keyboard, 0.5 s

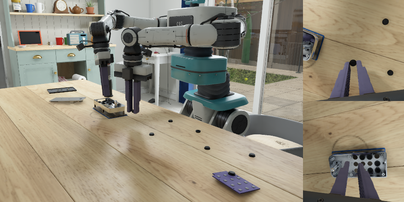R -190 267 1139, 9 99 -13, -31 15 94, 22. L -67 290 977, -2 100 8, 88 5 -47, 17. Base. Camera 1112, 0 26 97, 100 0 0

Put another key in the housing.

R> d27 r39 s30 k13 e3 l10 z3 L> d8 r48 w12 i15 q12 l6 x6
